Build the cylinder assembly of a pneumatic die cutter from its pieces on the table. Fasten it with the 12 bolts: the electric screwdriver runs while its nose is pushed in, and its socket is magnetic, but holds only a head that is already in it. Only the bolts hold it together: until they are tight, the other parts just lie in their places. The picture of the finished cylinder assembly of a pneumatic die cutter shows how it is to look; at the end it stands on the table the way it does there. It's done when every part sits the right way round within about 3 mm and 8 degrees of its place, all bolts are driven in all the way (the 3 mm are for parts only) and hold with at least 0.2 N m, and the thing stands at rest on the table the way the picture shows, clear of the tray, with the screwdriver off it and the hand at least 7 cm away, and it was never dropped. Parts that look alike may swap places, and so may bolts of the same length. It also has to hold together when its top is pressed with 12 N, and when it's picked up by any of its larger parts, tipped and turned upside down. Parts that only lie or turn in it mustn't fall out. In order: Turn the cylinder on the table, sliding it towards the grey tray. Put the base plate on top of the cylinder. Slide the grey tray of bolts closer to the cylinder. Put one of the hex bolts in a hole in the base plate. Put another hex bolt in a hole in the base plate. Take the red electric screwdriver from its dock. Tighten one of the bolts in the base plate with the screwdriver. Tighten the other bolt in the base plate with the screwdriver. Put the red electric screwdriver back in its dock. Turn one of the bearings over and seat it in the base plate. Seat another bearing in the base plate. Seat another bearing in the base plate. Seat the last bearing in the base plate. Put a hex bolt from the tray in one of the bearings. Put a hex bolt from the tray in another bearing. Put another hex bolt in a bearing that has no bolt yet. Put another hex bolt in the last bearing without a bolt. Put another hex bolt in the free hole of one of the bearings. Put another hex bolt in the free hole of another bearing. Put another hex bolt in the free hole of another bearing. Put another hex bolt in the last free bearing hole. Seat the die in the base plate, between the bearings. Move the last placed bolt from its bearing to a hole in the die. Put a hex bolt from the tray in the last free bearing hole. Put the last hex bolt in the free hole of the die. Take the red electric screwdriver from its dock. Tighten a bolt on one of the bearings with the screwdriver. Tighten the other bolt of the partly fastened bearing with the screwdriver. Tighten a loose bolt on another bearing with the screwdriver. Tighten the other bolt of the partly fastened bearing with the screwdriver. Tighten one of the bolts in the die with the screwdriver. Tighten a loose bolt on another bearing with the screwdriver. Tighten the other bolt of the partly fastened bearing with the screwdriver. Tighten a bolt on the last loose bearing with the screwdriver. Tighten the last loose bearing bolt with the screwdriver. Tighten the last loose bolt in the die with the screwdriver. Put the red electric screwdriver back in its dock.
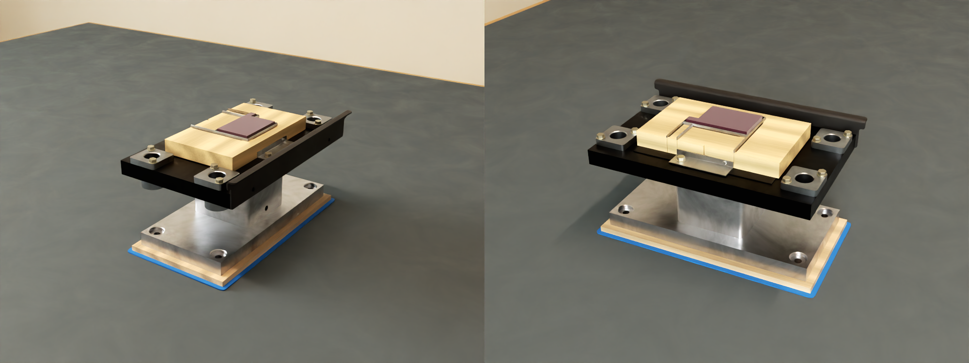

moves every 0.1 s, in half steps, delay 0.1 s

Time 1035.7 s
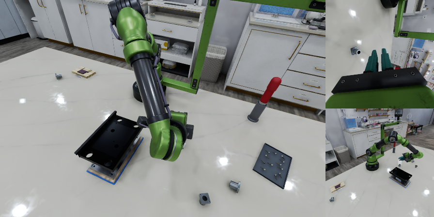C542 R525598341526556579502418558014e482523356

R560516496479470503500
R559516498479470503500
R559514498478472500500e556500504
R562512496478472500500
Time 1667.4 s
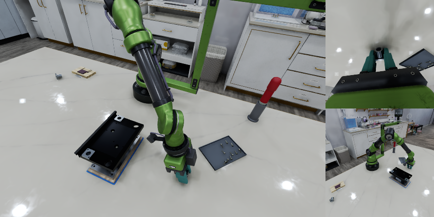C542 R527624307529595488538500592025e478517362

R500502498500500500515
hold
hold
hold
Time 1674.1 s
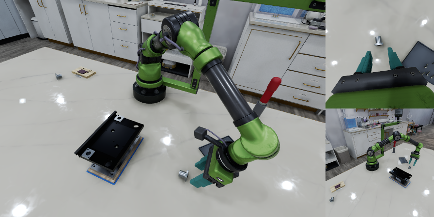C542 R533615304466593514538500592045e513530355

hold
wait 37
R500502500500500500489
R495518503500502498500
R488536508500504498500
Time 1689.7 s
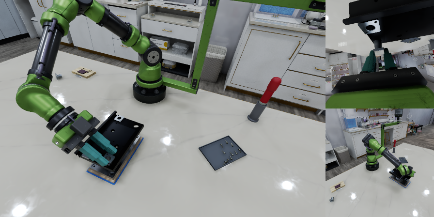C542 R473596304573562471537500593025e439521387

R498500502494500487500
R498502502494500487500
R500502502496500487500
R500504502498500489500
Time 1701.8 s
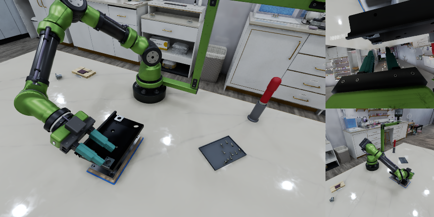C542 R471595306580551467539498592034e433527390

R443482561524524504500e533446544
R440492567526524504511e548442530
R438498568526524504500e552448519
R436500568526524504500e549458512
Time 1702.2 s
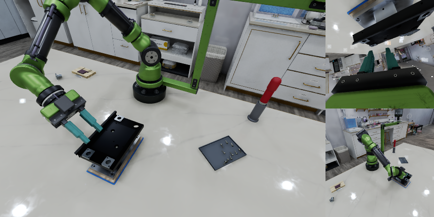C542 R458591319571560463555484582035e440515399

R436502566526526504500
R438504566526524504500e535474508
R438502566526524504500
R440500567526524504500
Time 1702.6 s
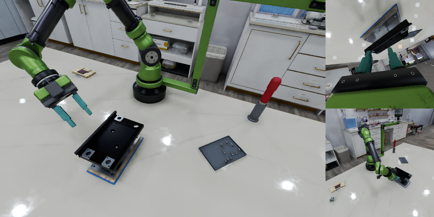C542 R444592334562569463570472566045e449507402

R437506570528526505500e517488505
R437510572526526502500
R436512568526524504500
R436514568526524504500
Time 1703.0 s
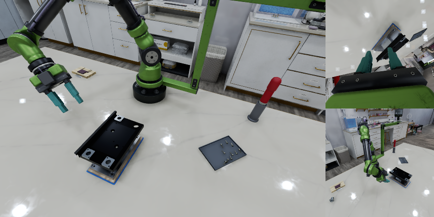C542 R430593350553577465582463544045e453504404

R437512570526526504500
R437512572526526504500
R435514570526524504500e489506494
R437516570528524505500
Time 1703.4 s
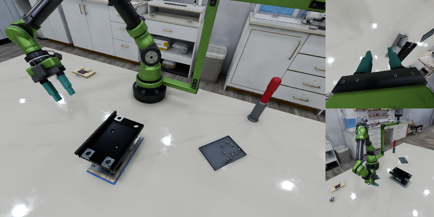C542 R416596365544585472589460520045e452505406

R439518571528524505500e484512489
R437518572526526504500
R439516573526526504500
R438512577526526504500
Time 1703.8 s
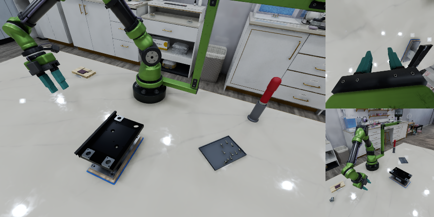C542 R403599381537591481592461495045e448508405

R439512573525524506500
R441516569525524506500
R441516569526526504500
R441516571526526504500
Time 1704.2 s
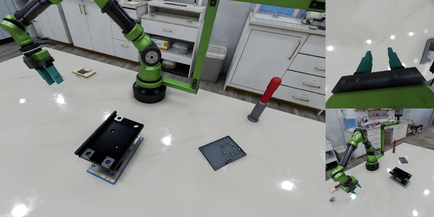C542 R390602396532595493590468470045e442512405

R441518573526526504500
R441520573526526504500
R443522573526524504500e458548495
R441524573527524507500e457558489
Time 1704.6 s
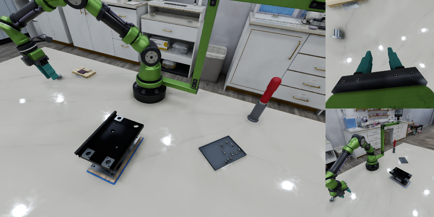C542 R378606410529596504583476450045e433521405

R439528573525526506500
R441530571523524506500
R448526566522520504500e458576507
R459520552518516503500
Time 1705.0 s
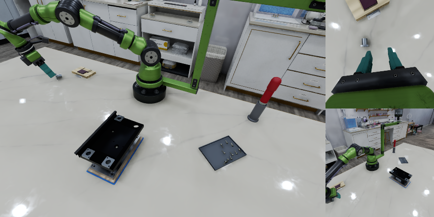C542 R364612428528594518571492430045e423535406

R470514531512512502500
R481508517508508503500e487534504
R488504508
R494502501502500500500
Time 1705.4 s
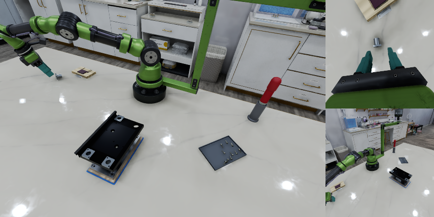C542 R358615435528593524566500425045e417547407

R498500502
hold
R500500502
hold
hold
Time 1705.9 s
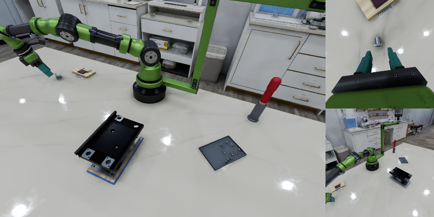C542 R358615435528593524566500425045e417549408

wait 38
R502510502500502500489
R505530507
R509540508500502500500
R509534506
R506522503
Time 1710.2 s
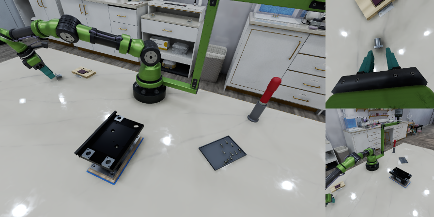C542 R359620436529593524565500424034e417550408

R502514502
hold
R500504502
R500502500500500500465
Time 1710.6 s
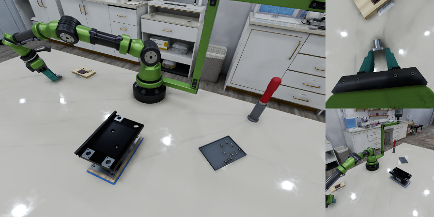C542 R359624437529593524564500424034e416550407

R502500500
hold
hold
hold
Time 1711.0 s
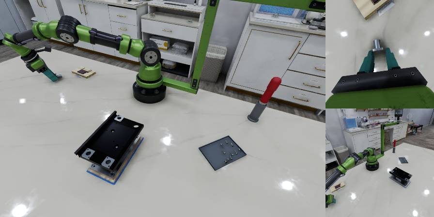C542 R360624437528593524564500424032e417550407

hold
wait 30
R502484498500500502500
R505460495
R519442481501506506500e528440466
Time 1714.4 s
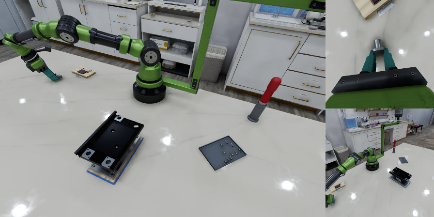C542 R360623437528593524564500424025e417549407

R543436463500510514500
R559438449497512518500
R566444444495514519500
R569448443497516520500
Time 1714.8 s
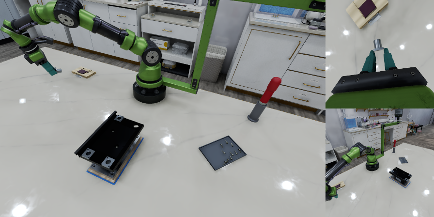C542 R368610430520596521560505420025e427530398

R569452443497516520500
R573456443497518520500
R579458444496518522500
R579462444496516522500e615436503
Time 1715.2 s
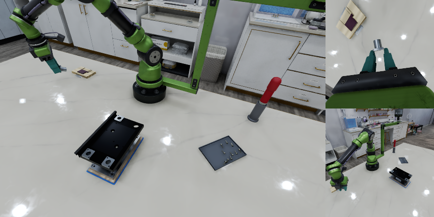C542 R381600419508598517550511414025e448511392

R577466444496516522500
R575470444496518522500
R574472446496518524500
R574476446496518522500
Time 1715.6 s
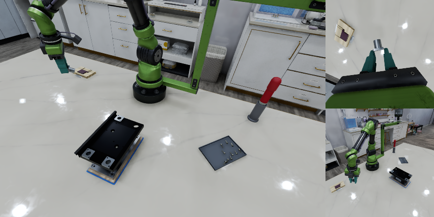C542 R400592405491599514534516408025e473498397

R573484441497516520500
R573484440496516522500
R571482439496518524500
R573482440494518523500
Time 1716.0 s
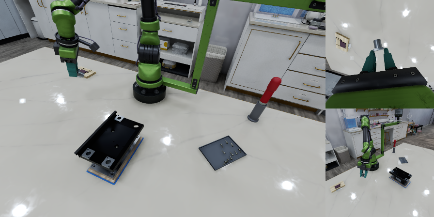C542 R416588393476596514520519404025e486494423

R577482440494518523500
R581484441496520524500
R583490441496520524500
R580494437496518524500
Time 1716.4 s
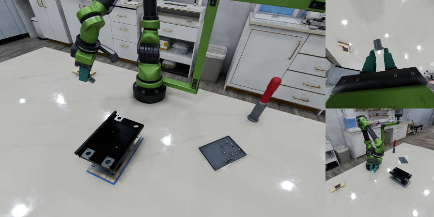C542 R433584379460591515504517402025e488495432

R576496434496518524500
R576500434496518524500
R580506437496518522500
R581512441494518521500
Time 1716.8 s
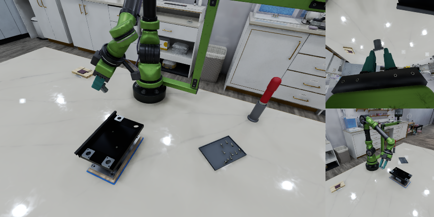C542 R450582366446582518488514402025e489494420

R579516442494518523500
R579520442496518524500
R581524441496518522500
R574528448497516520500
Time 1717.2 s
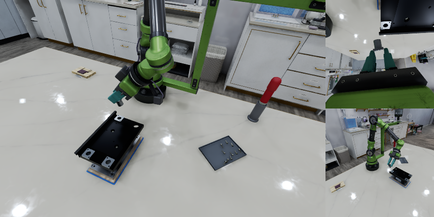C542 R467585353434572523473507404025e494496399

R558532457497512518500
R540532470498508512500
R521528485
R507520495
